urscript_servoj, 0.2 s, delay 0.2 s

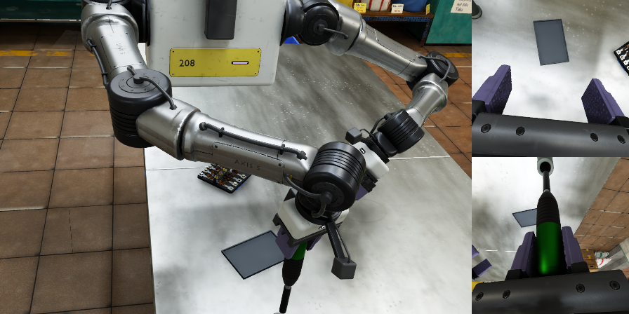R joints 87 -4 -86 52 94 -104 37, 579 56 298, -25 -9 -97, 34 -94 0, 31. L joints 0 69 -18 133 -85 59 -48, 328 245 208, 6 -70 -71, -100 -8 0, 94. Torso joints 375. Base. Camera 1110 -201 867, -79 21 -58, 20 98 9
servoj([1.5217, -0.0654, -1.4946, 0.9059, 1.6405, -1.8156, 0.6426]) # right
rq_move(171) # right
servoj([0.0077, 1.2103, -0.3116, 2.3214, -1.4823, 1.0242, -0.8353]) # left
rq_move(0) # left
set_torso([0.375])
set_base([0.000, 0.000, 0.0000])

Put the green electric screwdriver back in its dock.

servoj([1.5080, -0.0703, -1.4992, 0.8951, 1.6290, -1.8042, 0.6341]) # right
rq_move(255) # right
servoj([0.0087, 1.2096, -0.3119, 2.3205, -1.4822, 1.0249, -0.8357]) # left
